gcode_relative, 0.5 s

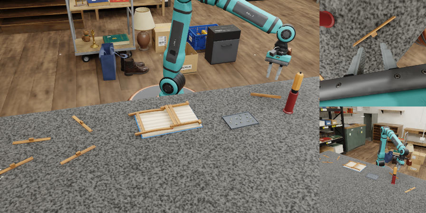R 589 261 111, 9 -21 -97, -91 -42 1, 33. Base. Camera 1378 -928 855, -69 43 -58, 53 85 0

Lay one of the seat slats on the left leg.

G91 G1 X-4.3 Y-9.7 Z-52.2 A-1.6 B-0.5 C17.2 S33.4
